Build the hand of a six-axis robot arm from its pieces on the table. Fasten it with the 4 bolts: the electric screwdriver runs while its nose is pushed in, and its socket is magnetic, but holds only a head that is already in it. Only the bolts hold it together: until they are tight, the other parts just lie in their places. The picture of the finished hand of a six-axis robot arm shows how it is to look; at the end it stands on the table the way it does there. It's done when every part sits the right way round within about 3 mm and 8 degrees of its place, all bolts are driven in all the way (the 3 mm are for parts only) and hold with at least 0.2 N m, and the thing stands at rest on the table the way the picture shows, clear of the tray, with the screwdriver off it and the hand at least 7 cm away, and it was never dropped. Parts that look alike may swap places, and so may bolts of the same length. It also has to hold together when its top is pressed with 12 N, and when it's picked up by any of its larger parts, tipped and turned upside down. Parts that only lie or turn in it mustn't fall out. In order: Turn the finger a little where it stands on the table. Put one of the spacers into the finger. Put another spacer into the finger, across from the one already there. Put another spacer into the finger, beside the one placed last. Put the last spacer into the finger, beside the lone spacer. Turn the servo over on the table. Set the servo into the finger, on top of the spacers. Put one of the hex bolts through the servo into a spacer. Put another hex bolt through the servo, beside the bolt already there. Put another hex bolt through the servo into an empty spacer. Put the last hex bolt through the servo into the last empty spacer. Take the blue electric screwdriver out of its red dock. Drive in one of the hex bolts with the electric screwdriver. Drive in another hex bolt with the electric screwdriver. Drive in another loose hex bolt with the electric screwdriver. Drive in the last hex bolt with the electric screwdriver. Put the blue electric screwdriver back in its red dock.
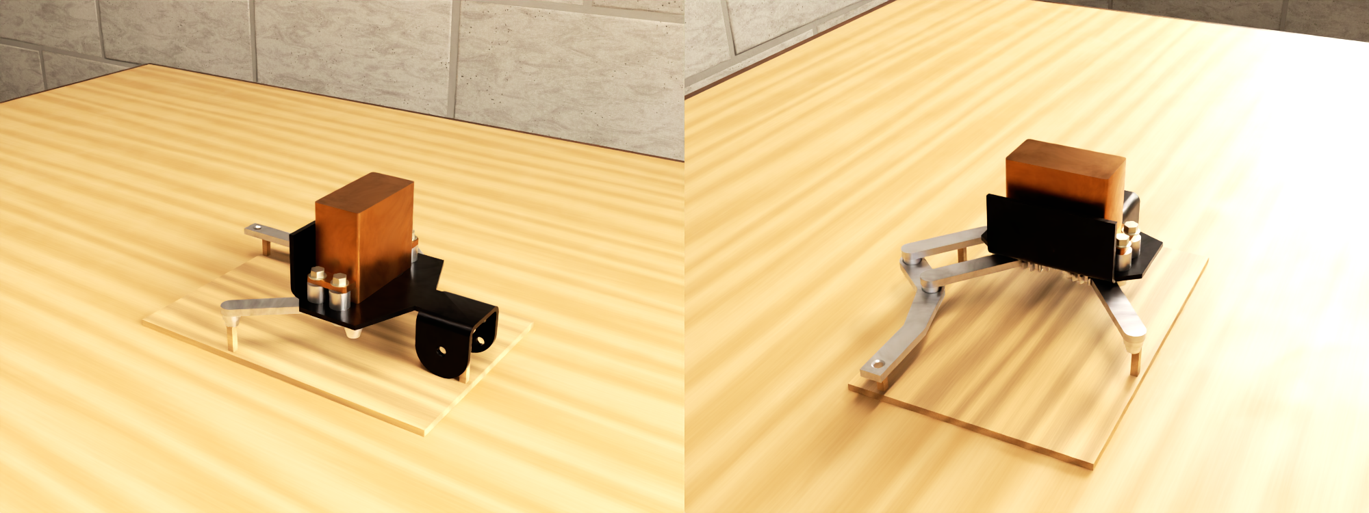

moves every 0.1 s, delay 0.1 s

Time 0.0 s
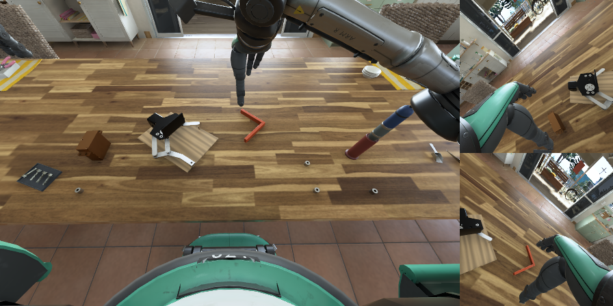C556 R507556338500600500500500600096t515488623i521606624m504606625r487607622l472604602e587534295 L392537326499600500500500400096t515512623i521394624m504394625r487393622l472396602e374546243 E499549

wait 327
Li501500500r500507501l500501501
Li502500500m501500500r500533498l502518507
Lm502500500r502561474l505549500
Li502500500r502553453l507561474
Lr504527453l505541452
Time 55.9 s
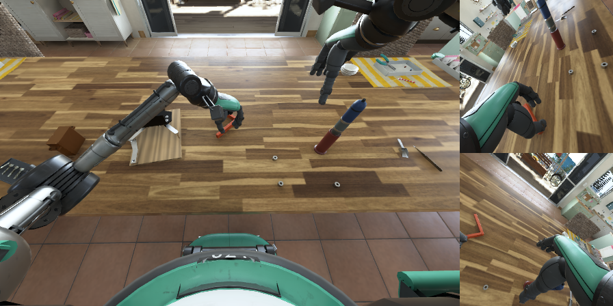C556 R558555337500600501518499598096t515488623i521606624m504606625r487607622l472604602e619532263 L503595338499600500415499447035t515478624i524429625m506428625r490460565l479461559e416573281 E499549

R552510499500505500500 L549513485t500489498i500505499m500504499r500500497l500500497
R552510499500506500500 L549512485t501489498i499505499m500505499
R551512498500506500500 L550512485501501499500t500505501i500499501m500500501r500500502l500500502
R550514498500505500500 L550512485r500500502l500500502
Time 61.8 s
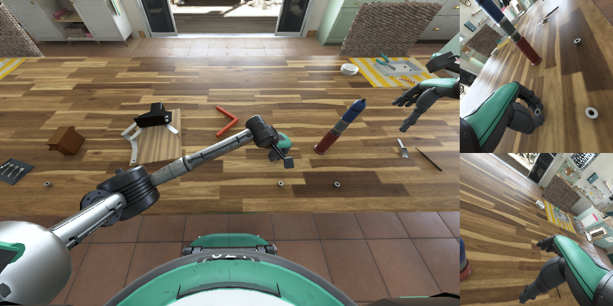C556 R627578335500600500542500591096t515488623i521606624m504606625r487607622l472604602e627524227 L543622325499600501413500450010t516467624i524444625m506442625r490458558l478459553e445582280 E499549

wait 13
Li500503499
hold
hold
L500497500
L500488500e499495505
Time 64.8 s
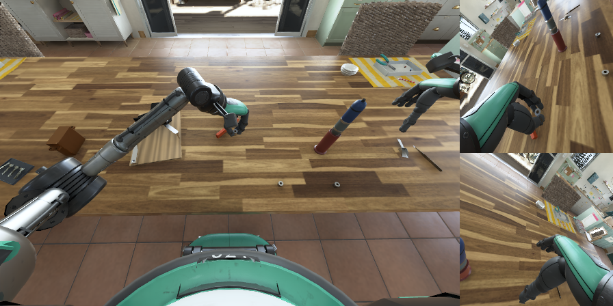C556 R627578335500600500542500591096t515488623i521606624m504606625r487607622l472604602e627524227 L503594336500600501419500441009t516467624i524444625m506442626r490458558l478459553e415574280 E499549

L446488514499496500500
L446489513499496501500
L445490513500496501500
L445491513500496500500
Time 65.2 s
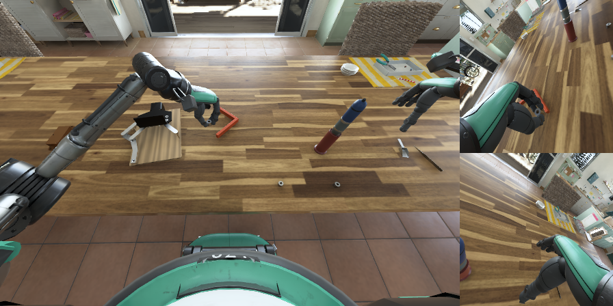C556 R627578335500600500542500591096t515488623i521606624m504606625r487607622l472604602e627524227 L481589341500600500423500436009t516467624i524444625m506442625r490458558l478459553e402569275 E499549

L445493513500496500500
L445495513500496500500
L445496514500496501500
L445498514500495500500
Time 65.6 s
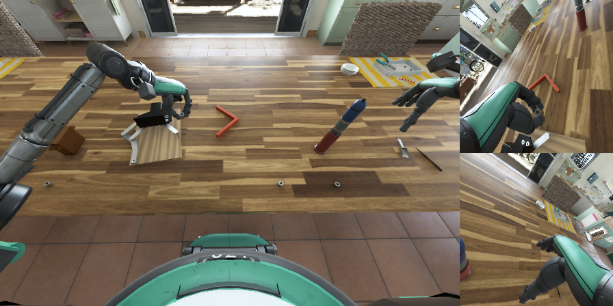C556 R627578335500600500542500591096t515488623i521606624m504606625r487607622l472604602e627524227 L459586347500600500427500432009t516467624i524444625m506442625r490458558l478459553e392564268 E499549

L445500514499495500500
L445501513499496500500
L445503513500496501500
L446505513500496501500
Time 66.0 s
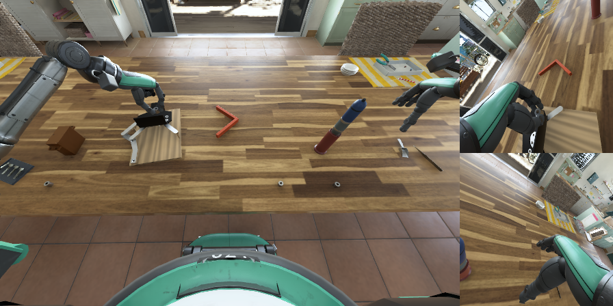C556 R627578335500600500542500591096t515488623i521606624m504606625r487607622l472604602e627524227 L437586353500600499431500428009t516467624i524444625m506442625r490458558l478459553e387560263 E499549

L449508513500496501500
L456511511500496500500
L467516508
L482519505
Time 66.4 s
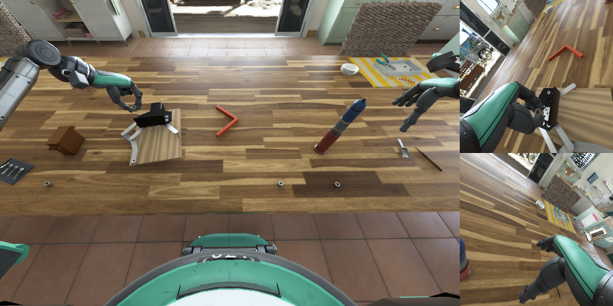C556 R627578335500600500542500591096t515488623i521606624m504606625r487607622l472604602e627524227 L416589358500600499435499424009t516467624i524444625m506442625r490458558l478459553e385558262 E499549

L494517502501499501500t501494499
L500511500
hold
hold
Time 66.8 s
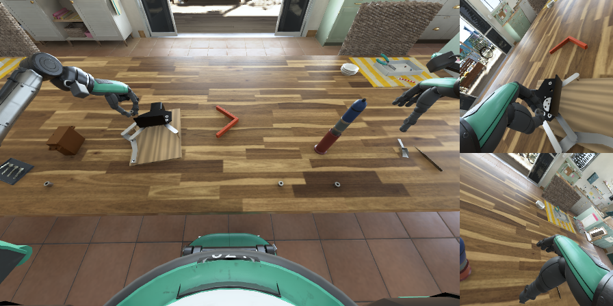C556 R627578334500600500542500591096t515488623i521606624m504606625r487607622l472604602e627524227 L411596359499600500436499423009t516467624i524444625m506442625r490458558l478459553e385560261 E499549

hold
hold
hold
L500499500
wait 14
L500504500
L501512500
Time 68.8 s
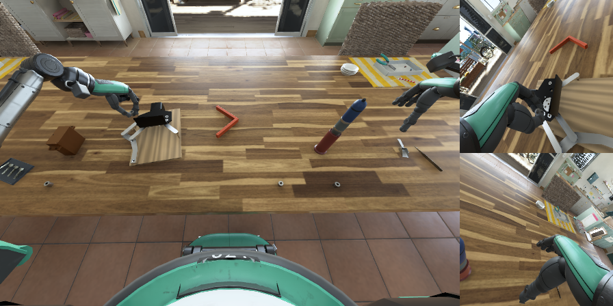C556 R627578335500600500542500591096t515488623i521606624m504606625r487607622l472604602e627524227 L411596360499600500436499423009t516467624i524444625m506442625r490458558l478459553e385560261 E499549

L502517500
L501518500
L500517500
L500515499t500494498i499502500
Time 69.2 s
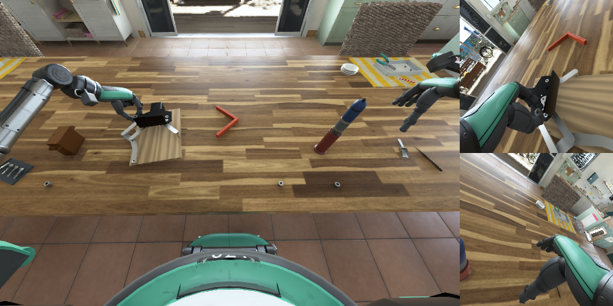C556 R627578335500600500542500591096t515488623i521606624m504606625r487607622l472604602e627524227 L412603360499600500436499423009t516467624i524444625m506442625r490458558l478459553e386562260 E499549

L500510500
hold
Li499503499
hold
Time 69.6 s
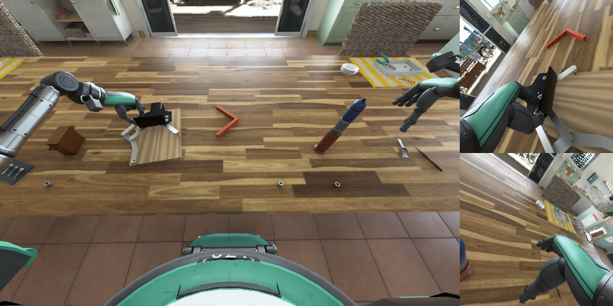C556 R627578335500600500542500591096t515488623i521606624m504606625r487607622l472604602e627524227 L412606360499600500436499423009t516467624i524443626m506442625r490458558l478459553e387563260 E499549

hold
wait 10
Lt499494498
hold
hold
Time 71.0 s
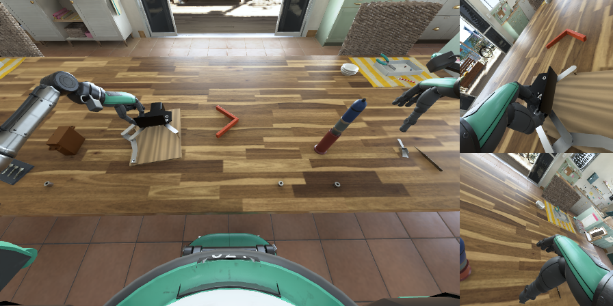C556 R627578335500600500542500591096t515488623i521606624m504606625r487607622l472604602e627524227 L412606360499600500436499423009t516467624i524444626m506442625r490458558l478459553e386563260 E499549

Lt500494499
hold
L500500499
L500501499t501494498
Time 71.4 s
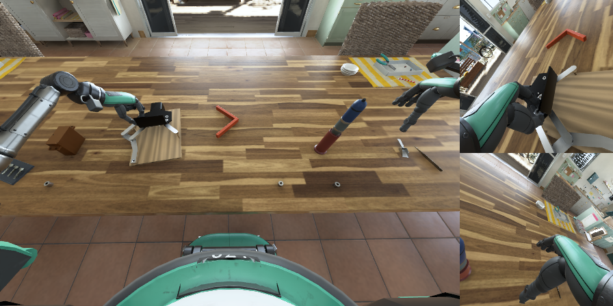C556 R627578335500600500542500591096t515488623i521606624m504606625r487607622l472604602e627524227 L412606360499600500436499423009t515467624i524444626m506442625r490458558l478459553e386563260 E499549

L500503500
L500503500
L501503500
L501502500
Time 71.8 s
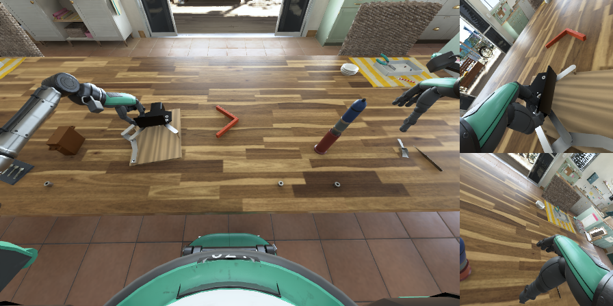C556 R627578335500600500542500591096t515488623i521606624m504606625r487607622l472604602e627524227 L412607360499600500436499423009t515467624i524444626m506442625r490458558l478459553e387563260 E499549

hold
hold
hold
hold
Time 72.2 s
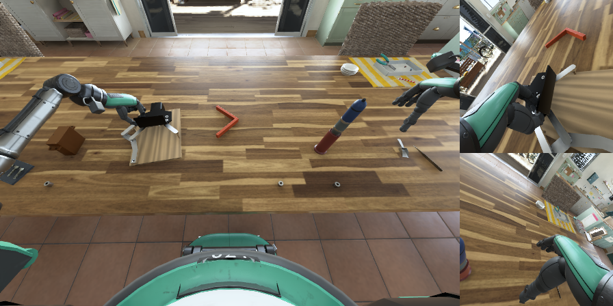C556 R627578335500600500542500591096t515488623i521606624m504606625r487607622l472604602e627524227 L412608360499600500436499423009t516467624i524444626m506442625r490458558l478459553e387564260 E499549

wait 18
L499499500
hold
L499500500
L500501500
L500502500
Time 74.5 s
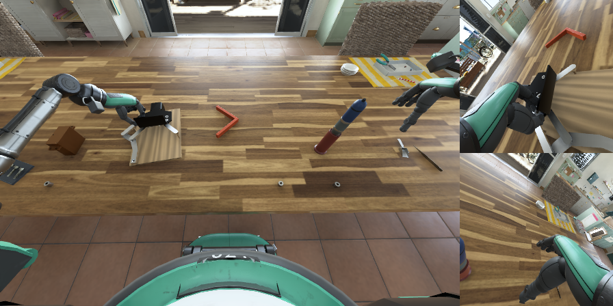C556 R627578335500600500542500591096t515488623i521606624m504606625r487607622l472604602e627524227 L412608360499600500436499423009t516467624i524444626m506442625r490458558l478459553e387563260 E499549

L500502500
hold
L500500500
Lm499503500
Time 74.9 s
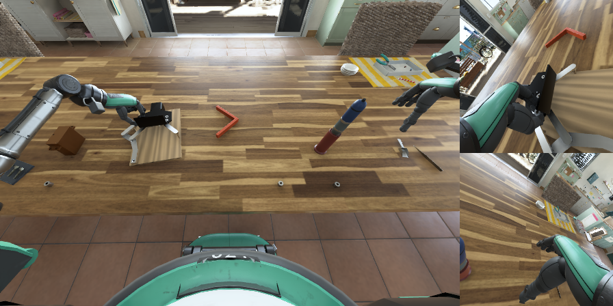C556 R627578335500600500542500591096t515488623i521606624m504606625r487607622l472604602e627524227 L412608360499600500436499423009t515467624i523444626m506442625r490458558l478459553e387564260 E499549

hold
hold
Lm500502499
L500500500
hold
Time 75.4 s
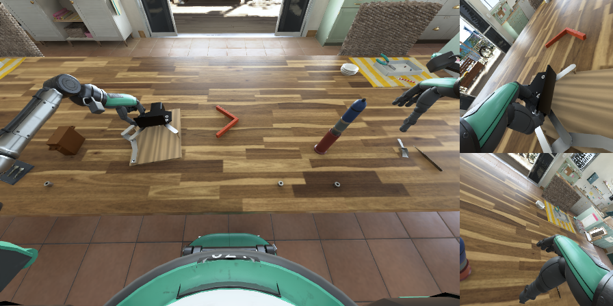C556 R627578335500600500542500591096t515488623i521606624m504606625r487607622l472604602e627524227 L412608360499600500436499423009t515467624i523444626m506442626r490458558l478459553e387564260 E499549

hold
hold
hold
hold
Lm500503499
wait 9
Lt500496499i500502499m500502499
Lt500498500i500501500m500501500
Lt500501500i500499500m500499500
Lt500501500
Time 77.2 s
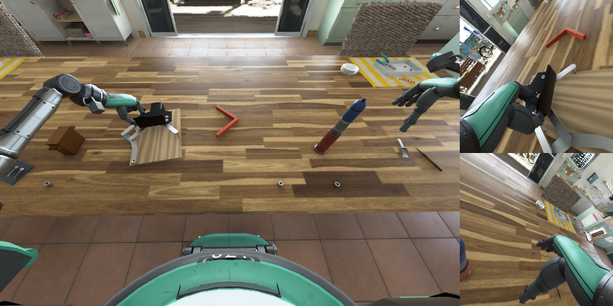C556 R627578335500600500542500591096t515488623i521606624m504606625r487607622l472604602e627524227 L412608360499600500436499423010t515468624i524444626m506442626r490458558l478459553e387564260 E499549

Lt500502500i500498500m500498500
Lt500502500i500497500m500497500
Lt500505500i500494500m500494500r500500501l500500501
Lt500503500i500492500m500494500r500501504l500500503
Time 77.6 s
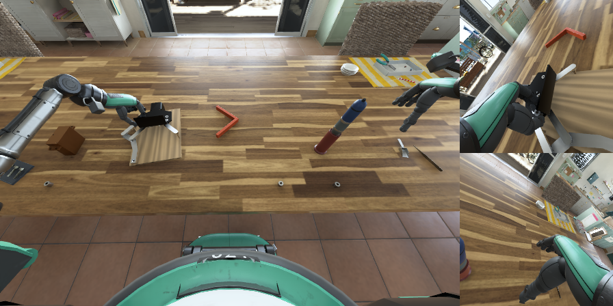C556 R627578335500600500542500591096t515488623i521606624m504606625r487607622l472604602e627524227 L412608360499600500436499423016t515470624i524441626m506439626r490458558l478459553e387564260 E499549

Lt500501500i500494500r500501505
Lr500501505l500500503
Lr500501503
Lm501500500r500500502l500500502
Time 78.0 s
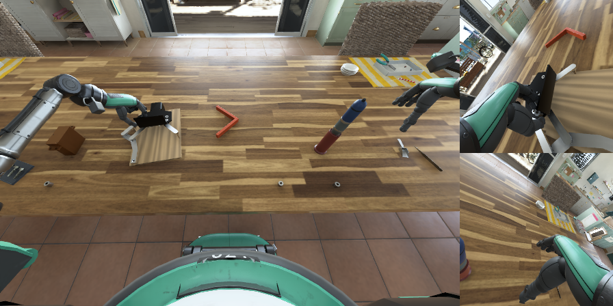C556 R627578335500600500542500591096t515488623i521606624m504606625r487607622l472604602e627524227 L412608360499600500436499423024t515472624i524434626m506434626r490460564l478460557e387564260 E499549

Li500501500l501501503
Lr500500501
Ll500501501
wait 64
L500497499
L500489499
L501479499
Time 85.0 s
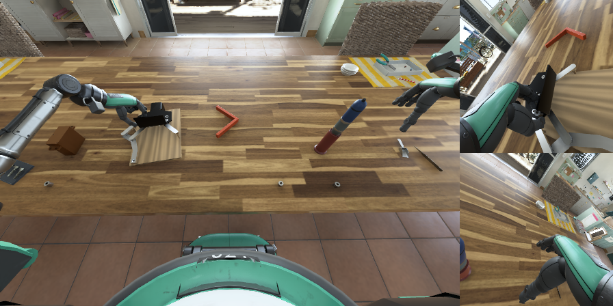C556 R627578335500600500542500591096t515488623i521606624m504606625r487607622l472604602e627524227 L412608360499600500436499423023t515472624i524435626m507434626r490460566l478461559e387564260 E499549

L504466499
L509460496499501499500
L523463490
L537471484
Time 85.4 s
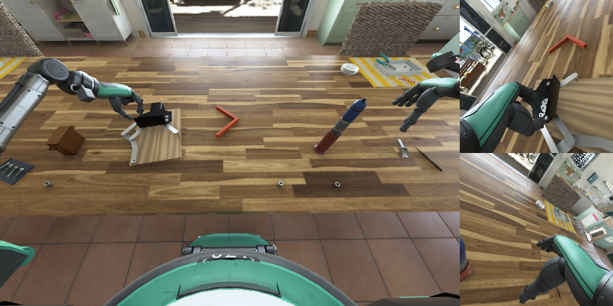C556 R627578335500600500542500591096t515488623i521606624m504606625r487607622l472604602e627524227 L413596359499600500436499423023t515472624i524435626m507434626r490460566l478461559e385560260 E499549

L545476480500500500500
L546477479
L547478479
L547480479
